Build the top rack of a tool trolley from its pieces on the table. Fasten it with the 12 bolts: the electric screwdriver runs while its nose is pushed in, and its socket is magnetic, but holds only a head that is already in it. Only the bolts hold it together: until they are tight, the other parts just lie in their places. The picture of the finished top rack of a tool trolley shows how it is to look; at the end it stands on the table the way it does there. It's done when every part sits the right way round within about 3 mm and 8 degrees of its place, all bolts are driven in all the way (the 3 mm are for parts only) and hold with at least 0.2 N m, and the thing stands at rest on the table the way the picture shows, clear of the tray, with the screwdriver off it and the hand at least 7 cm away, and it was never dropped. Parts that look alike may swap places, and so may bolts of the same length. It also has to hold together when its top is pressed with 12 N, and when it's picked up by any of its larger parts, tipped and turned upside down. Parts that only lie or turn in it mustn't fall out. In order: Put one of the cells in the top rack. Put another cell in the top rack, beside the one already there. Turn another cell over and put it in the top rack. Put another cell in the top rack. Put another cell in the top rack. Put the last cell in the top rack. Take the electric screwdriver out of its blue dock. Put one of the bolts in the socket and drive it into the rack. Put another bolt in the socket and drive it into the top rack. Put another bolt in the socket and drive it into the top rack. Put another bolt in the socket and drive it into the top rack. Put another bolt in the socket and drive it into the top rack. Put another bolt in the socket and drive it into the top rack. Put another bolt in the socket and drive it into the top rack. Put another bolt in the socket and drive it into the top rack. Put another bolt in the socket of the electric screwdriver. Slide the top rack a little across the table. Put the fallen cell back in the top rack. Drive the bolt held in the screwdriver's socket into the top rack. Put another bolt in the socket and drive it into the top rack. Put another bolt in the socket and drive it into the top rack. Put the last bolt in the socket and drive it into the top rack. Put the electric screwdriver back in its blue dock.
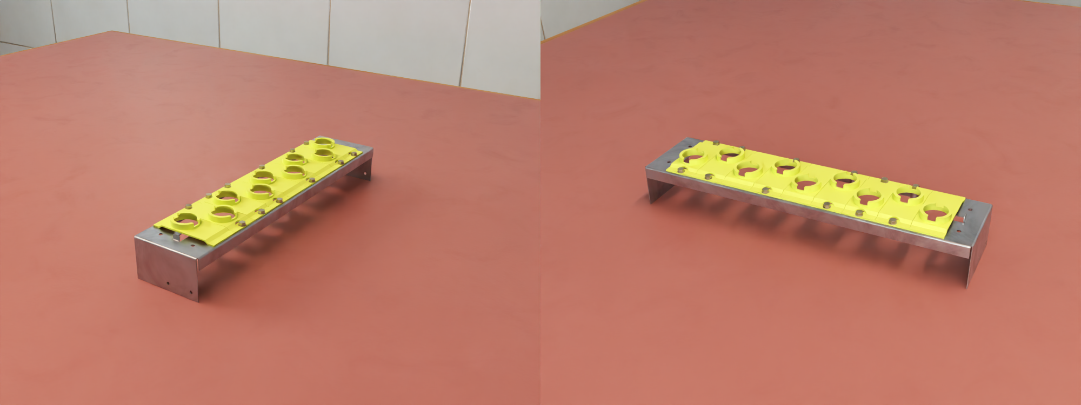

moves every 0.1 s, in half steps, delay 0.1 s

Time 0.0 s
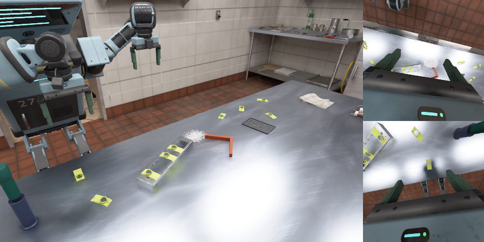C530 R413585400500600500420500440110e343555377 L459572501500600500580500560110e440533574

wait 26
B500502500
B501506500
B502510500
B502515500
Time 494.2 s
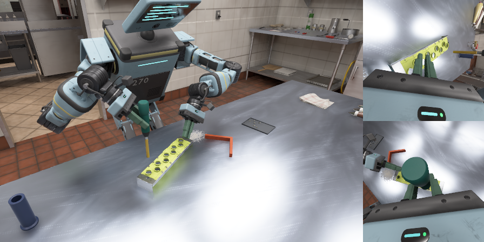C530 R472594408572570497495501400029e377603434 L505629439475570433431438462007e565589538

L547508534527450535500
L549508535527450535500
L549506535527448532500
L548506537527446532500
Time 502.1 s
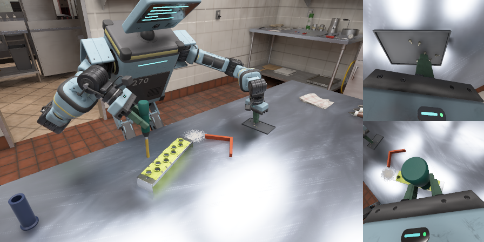C530 R472594408572570497495500400029e377603434 L600650508517598511445500584000e578595578

L490500493
L492498497500500500514
L499492502500500500509
L507490504
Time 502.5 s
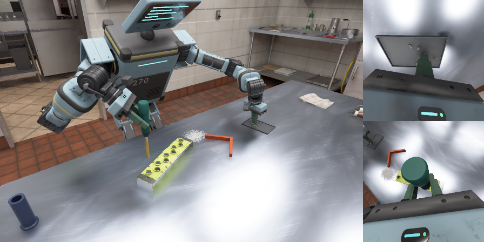C530 R472594408572570497495501400029e377603434 L598649507517598511445500584000e578596577

L508490506
L507492504
hold
hold
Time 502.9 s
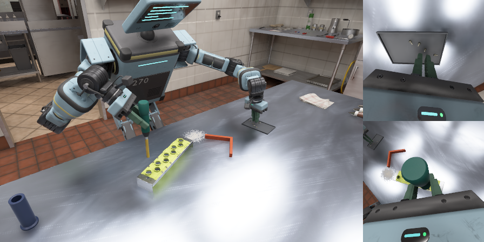C530 R472594408572570497495500400029e377603434 L599647507517598511445500584008e578595578

hold
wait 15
L498504499500502500500
L498510499500504500500
L498512499
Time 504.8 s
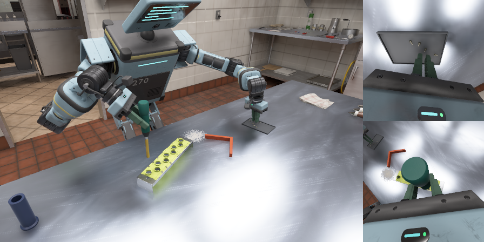C530 R472594408572570497495500400029e377603434 L599648507517598511446500584008e578595578

L498512499500502500500e501498498
L498510499
L500506500
L500504500
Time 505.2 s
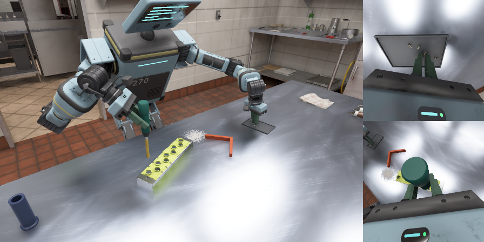C530 R472594408572570497495501400029e377604434 L599650507518598511447500585008e578595577

hold
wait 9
L498500499
hold
L497502501
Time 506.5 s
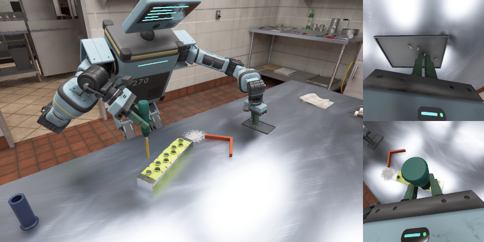C530 R472594408572570497495501400029e377604434 L599651507517598511447500585008e578595577

L497502501500500500503
L500504500500500500503
L500504500500500500496
hold
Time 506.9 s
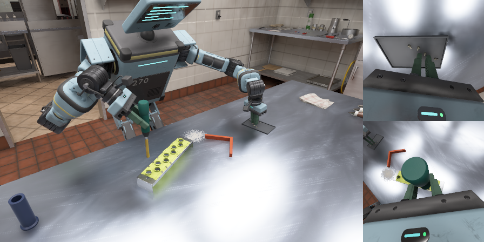C530 R472594408572570497495500400029e377604434 L598651507518598511447500585005e578596577

hold
L500504500500500500495
hold
hold
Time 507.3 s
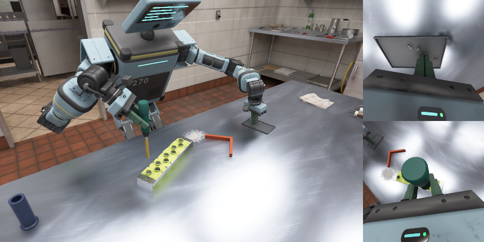C530 R472594408572570497495500400029e377604434 L598651507518598511447500585002e578596577

hold
hold
hold
hold
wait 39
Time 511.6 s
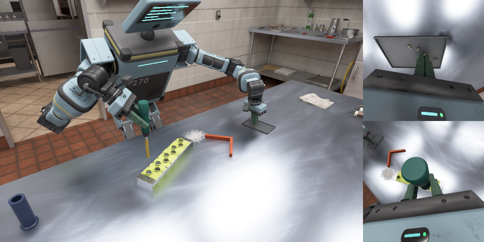C530 R472594408572570497495500400029e377604434 L598651507518598511447500585002e578596577

hold
hold
hold
hold
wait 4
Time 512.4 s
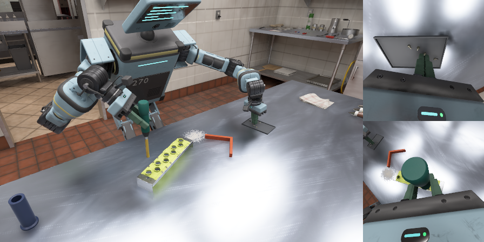C530 R472594408572570497495500400029e377604434 L598651507518598511447500585002e578596577

hold
hold
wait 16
R504498505500504500500 L500498500
R508498510499508502500 L500488500
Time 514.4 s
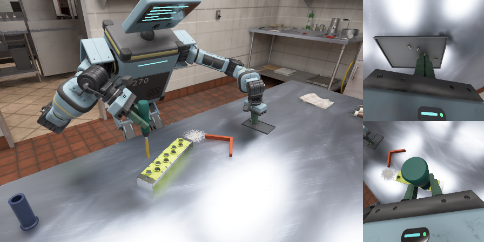C530 R472594408572570497495500400029e377604434 L598651507518598511447500585002e578596577

R516498523501514503500 L500472500499504502500
R524500533502522504500 L494460498499508502500
R531500540499528504500 L486462493499522504500
R534498547499532504500 L479468488500536507500
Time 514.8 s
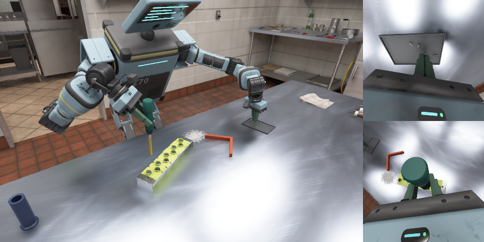C530 R475594412569571490484501401029e379604433 L598645507517598510450500587001e578594578

R538498552501534503500 L471478483499550509500
R542500552500536500500 L461490479498560511500
R542500552499538497500 L458496477496566509500e502492504
R539498550498536496500 L460496478494566508500
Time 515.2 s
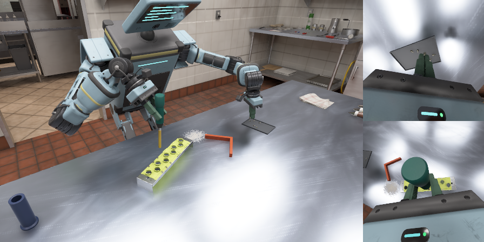C530 R484595423563573472459500409029e391604432 L591640503514599503484499599002e579592578

R535496545498532496500e569492501 L460494478494566506500
R529498539498526496500e557480497 L458496477492568504500
R521498531499520497500e538478494 L458496477492568502500
R511498519499512497500e522482496 L460494478493568500500
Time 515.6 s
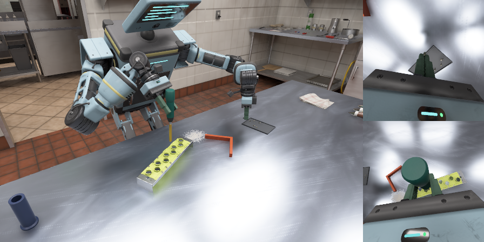C530 R492594432556570456438500422029e406603431 L582639498508599493535504593001e579591579

R506496509 L458492477491568499500
L456494476489566498500
R500500500500500500500 L458496477488566497500
L460496478487566494500
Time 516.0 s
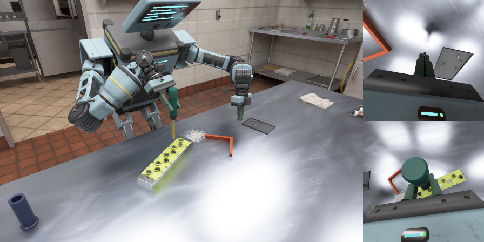C530 R494594435554570453434500425029e409600431 L572638493503599483577508563001e579591579

L457494478487566491500
L457494478487566491500
L460494478485566490500e499496497
L461494476484564487500
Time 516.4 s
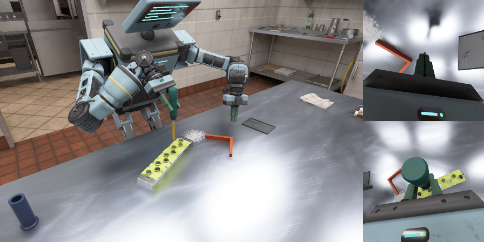C530 R494594435554570453434500425029e409601431 L563637488498596474598507517001e579593578

L461494476483564486500
R499498502500502500500 L458496477481564485500
L458494477481562482500
L458494477480562479500
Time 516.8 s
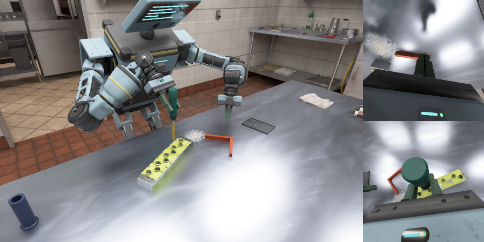C530 R493594435554570452433500426029e409600431 L554636483492593464595496468001e578593577

R500500500 L458494477480562479500
L460494478479560477500e501498491
L460492478478560476500
L460492478476558474500
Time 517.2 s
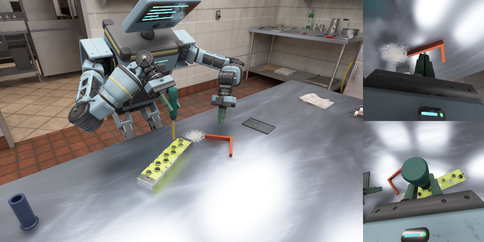C530 R494594435553570452433500426029e409601431 L545635478487588455567474431001e578593575

L460492478476556474500
L463494480479554474500
R500498500 L463494480477552473500
L460492478474552471500
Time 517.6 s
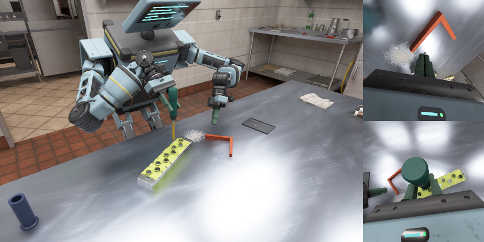C530 R494594435553570452433500426029e409601431 L536633473483583446526451417001e577594572

L457492478473552468500
L460492478472552467500
L460492478470552466500e498494484
L458494479471550464500
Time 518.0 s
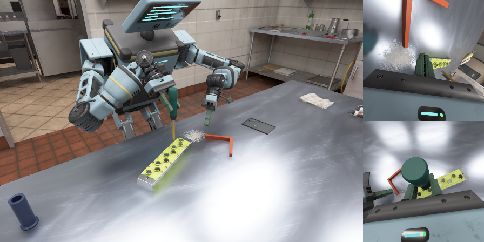C530 R494594435553570452433500426029e409600431 L527631468478575438479434427001e577595569

L458494479472548462500
L458492479471546461500
L458492479468546462500
L458492479469544460500
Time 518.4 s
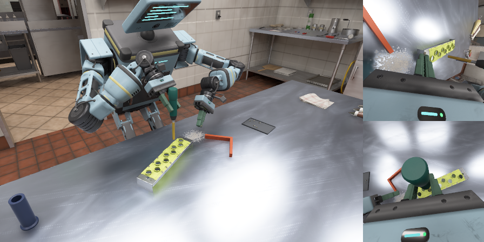C530 R494594435553570452433500426029e409600431 L518630463474568431438434458001e576594565

L460492478467542459500
L460492478466542458500
L461492479467540456500
L461490479467538456500
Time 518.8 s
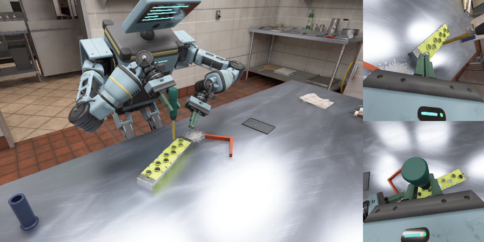C530 R494594435553570452433500426029e409600431 L509628458470558424412453499001e574594559

L460494478468534457500
L461500476469530460500
L464510471475524469500
L470522466483516479500
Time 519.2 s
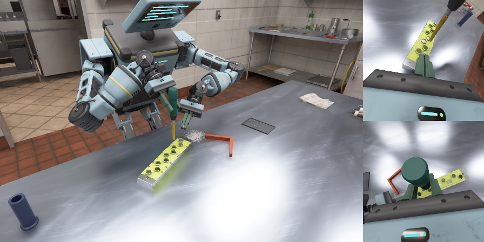C530 R494594435553570452433500426029e409600431 L500627453467549420406487531001e572594553

L476530460491508489500
L481532456
L483526460
L486518467
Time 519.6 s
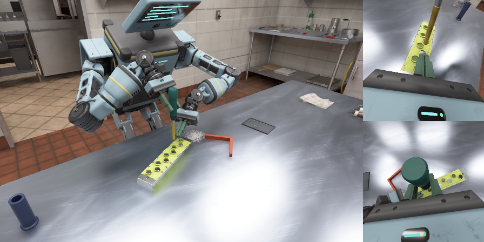C530 R494594435553570452433500426029e409600431 L494633444465546418408500539001e567598545

L491512474
L493510481
L495510489
L499510494
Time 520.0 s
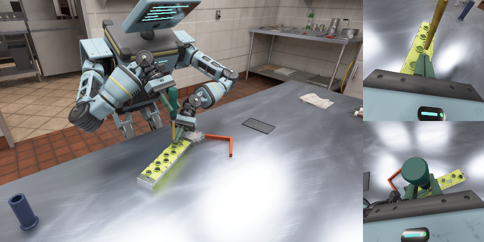C530 R494594435553570452433500426029e409600431 L492636438465546418408499539001e563600540

L498508499
L500508500501500498500
hold
hold
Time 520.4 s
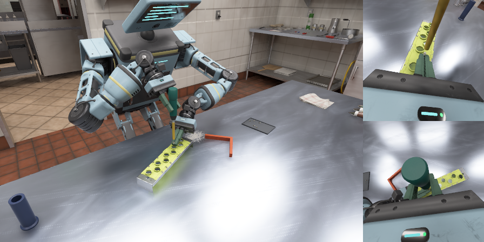C530 R494594435553570452433500426029e409600431 L491637437465545418408500539001e562601539

hold
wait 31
R500500500
R500504500e491492496
R500508500e486488493
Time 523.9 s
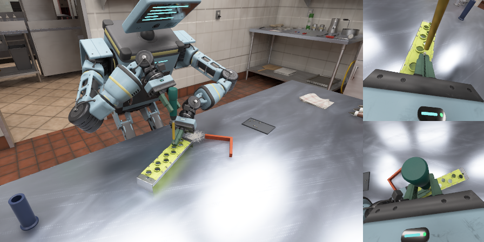C530 R494594435553570452433500426029e409600431 L491637437465545418408500539001e562601539

R498512499
R497514501e486496496
R500508500 L500506500
R500504500
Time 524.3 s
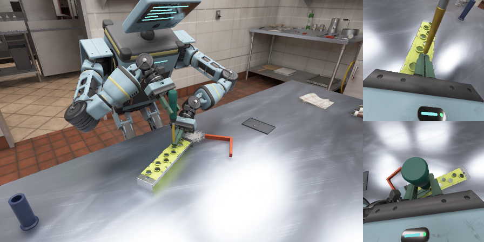C530 R493597435553570452433500426029e406599430 L491637437465545418408500539001e562601539

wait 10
R500500500
hold
R500502500
hold
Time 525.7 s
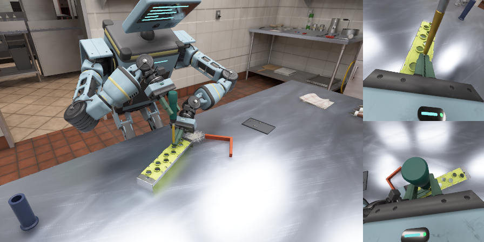C530 R493598435553570452433500426029e406599430 L491637437465546418408500539001e562601539

R501502498
hold
hold
R502500501
R501500503
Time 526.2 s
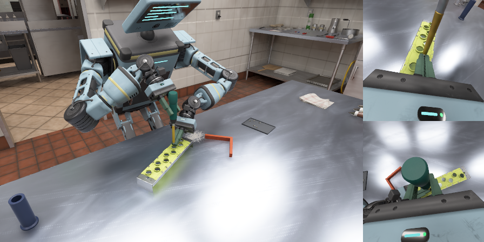C530 R494598435553570452433500426029e406599430 L491637437465546418408500539001e562601539

R499500502
hold
R498500499
R499502497
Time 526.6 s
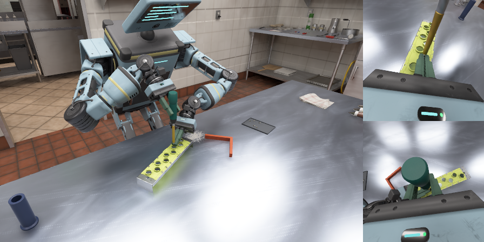C530 R493598435553569452433500426029e406599430 L491637437465546418408500539001e562601539

R501502498502496501500
R502500501500482500500
R502500504500470500500
R502500504500466500500
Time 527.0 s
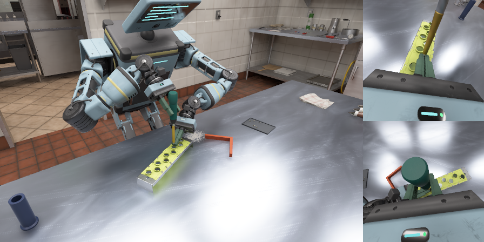C530 R494598435556570455438500422029e403599430 L491637437465546418408500539001e562601539

R502502504500464500500
R502500504500464500500
R502500504500466500500
R502500504502466501500
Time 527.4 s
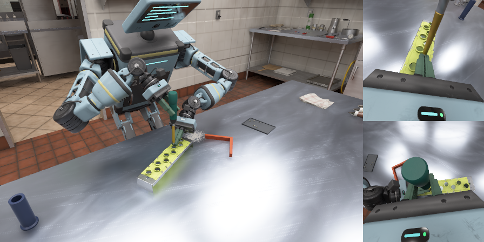C530 R494598436566569472461500408029e395600430 L491637437465546418408500539001e562601539

R501500503500464500500
R501500503500464500500
R501500503500466500500
R501500503500466500500
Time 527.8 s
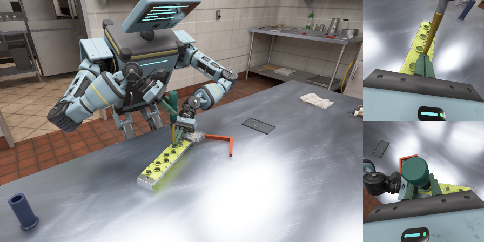C530 R494598437571570491487500401029e390599430 L491637437465546418408500539001e562601539

R499500504500466500500
R499500504500464500500
R501500503500464500500
R499500502502466501500
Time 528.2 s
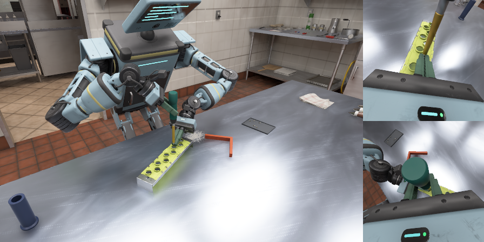C530 R494598438571570510514500401029e389599430 L491637437465546418408500539001e562601539

R498498503500466500500
R498500503500464500500
R498500503500464500500
R498502503500466500500
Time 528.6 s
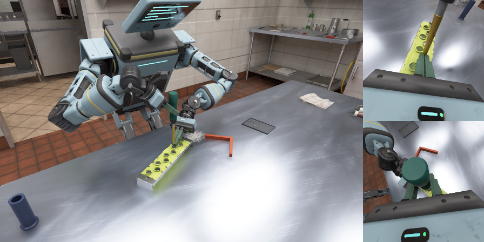C530 R494599439565570529540500408029e392599430 L491637437465546418408500539001e562601539

R498502503500470500500
R499502502500482500500
hold
R501502498500506500500
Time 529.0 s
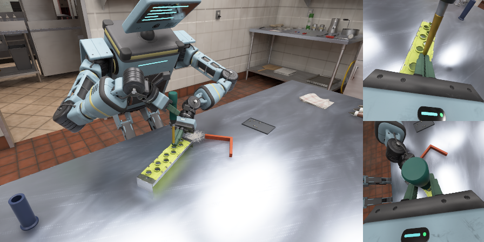C530 R493599439558570542559500419029e396599429 L491637437465546418408500539001e562601539

R501500498502512501500
R501500498500512500500
R500500500500508500500
hold
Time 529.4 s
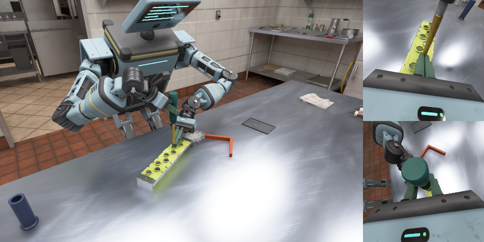C530 R494599439561570538554500416029e395599429 L491637437465546418408500539001e562601539

hold
hold
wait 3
Re544560524
hold
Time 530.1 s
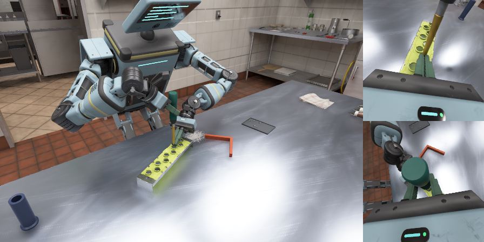C530 R494599439561570537552499415029e394599429 L491637437465546418408500539002e562601539

R501502498503502499500 L502506501
hold
R500500500500500500500
hold
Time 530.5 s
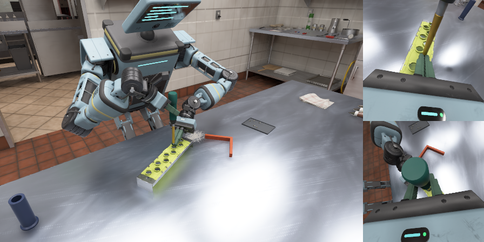C530 R493599439562569537552500414029e400607433 L491637437465546418408500539002e562601539

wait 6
L502502501
L502500501
hold
L502502501500500500515
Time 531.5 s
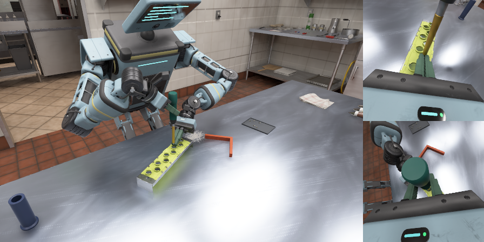C530 R494599439561570537552500414029e400607432 L491637437465546418408500539002e562600539

L502502501500500500507
hold
hold
hold
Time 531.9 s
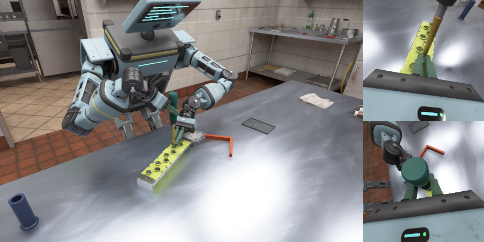C530 R494599439561570537552500414029e400607432 L491637437465546418408500539007e562600539

R500496500
R500492500
R498484496500502500500
R494482491500508500500
R489488488499520502500 L499506502
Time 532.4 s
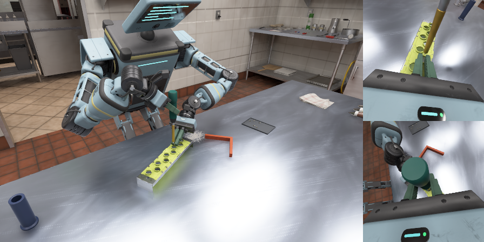C530 R493597438562570536551500414029e400606432 L491637437465546418408500539007e562600539

R483494486499534504500 L499508502
R476498486501550503500 L499510502
R473502487500558500500 L499512502
R474506488499552497500
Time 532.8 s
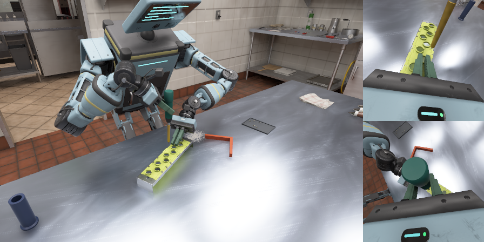C530 R489596436568571516522500402029e394605432 L491637437465545418408500539007e562601539

R481512489501540496500
R489520495501524498500
R495522497501512498500
R498518499
